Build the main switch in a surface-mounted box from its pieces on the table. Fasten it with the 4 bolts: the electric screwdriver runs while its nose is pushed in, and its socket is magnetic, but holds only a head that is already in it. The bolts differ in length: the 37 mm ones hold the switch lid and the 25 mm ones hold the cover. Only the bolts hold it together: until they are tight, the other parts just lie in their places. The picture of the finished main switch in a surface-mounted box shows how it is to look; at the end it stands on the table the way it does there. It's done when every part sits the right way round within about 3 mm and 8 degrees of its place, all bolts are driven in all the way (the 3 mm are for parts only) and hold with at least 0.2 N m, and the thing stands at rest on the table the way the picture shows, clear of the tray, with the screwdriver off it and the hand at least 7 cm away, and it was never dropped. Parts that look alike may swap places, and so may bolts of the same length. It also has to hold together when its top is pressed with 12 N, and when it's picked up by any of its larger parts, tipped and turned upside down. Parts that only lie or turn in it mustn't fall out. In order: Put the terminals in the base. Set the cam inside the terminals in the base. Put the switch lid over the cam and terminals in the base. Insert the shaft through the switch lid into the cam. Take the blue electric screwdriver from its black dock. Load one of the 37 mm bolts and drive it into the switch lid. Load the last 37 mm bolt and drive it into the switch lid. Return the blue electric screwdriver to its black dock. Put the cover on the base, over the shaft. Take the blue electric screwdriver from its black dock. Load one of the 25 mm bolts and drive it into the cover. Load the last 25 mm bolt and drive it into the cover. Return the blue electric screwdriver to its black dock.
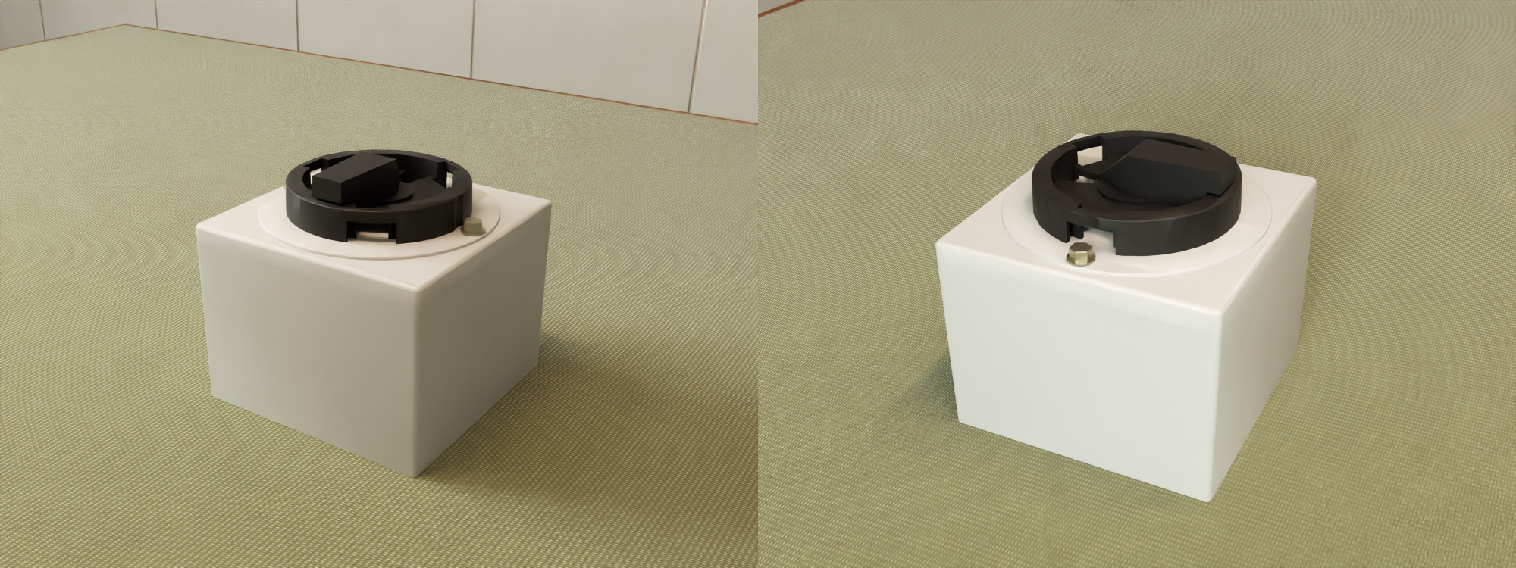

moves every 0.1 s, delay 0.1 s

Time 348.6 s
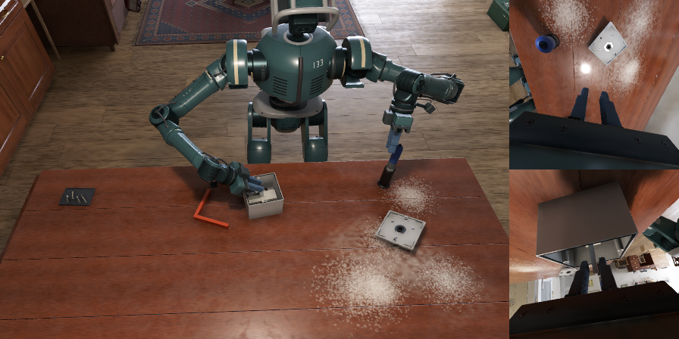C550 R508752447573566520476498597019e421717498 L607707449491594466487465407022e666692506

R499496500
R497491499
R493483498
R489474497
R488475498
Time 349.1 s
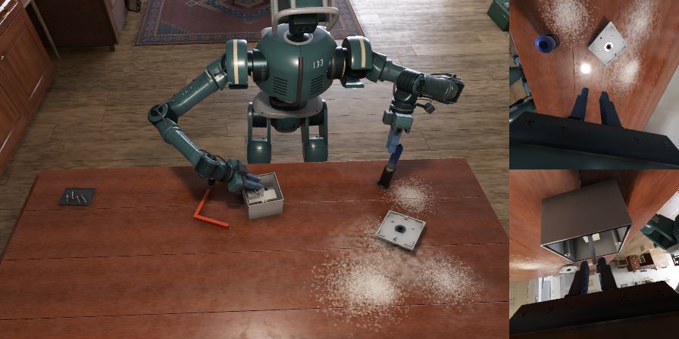C550 R506746447573566520476498597019e420715498 L607707449491594466487465407022e666692506

R491482499
R496490499
hold
R500499500
hold
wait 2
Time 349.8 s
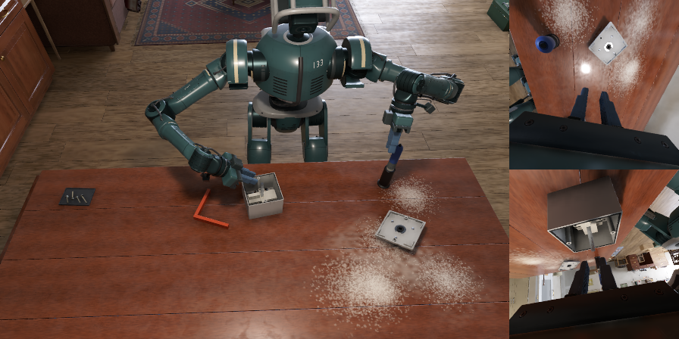C550 R503739446573566520476498597019e418712498 L607707449491594466487465407022e666692506

L500500500500501499500
L501500501500504498500
L502500503501508496500e502493503
L504500505502512493500e503488504
L506500506503517491500e503487505
Re499499500 L508501508504521490500e503486506
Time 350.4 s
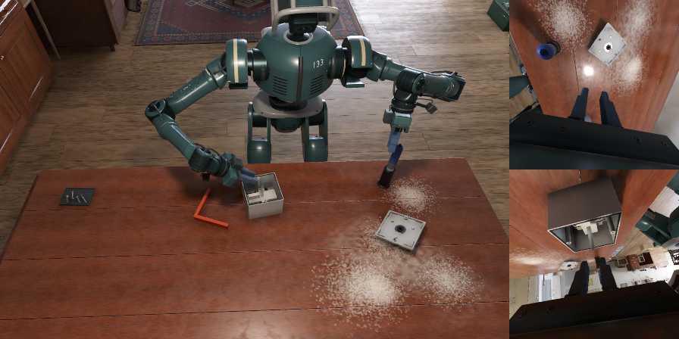C550 R503739446573566520476498597019e418711498 L608707450493595469474468409022e667689506

L510501510505523489500e504484509
L512500511506525489500e504484510
L514499512507527490500e504483512
R500501500 L515501514508528491500e504485515
Re500501500 L515501514508528493500e504486516
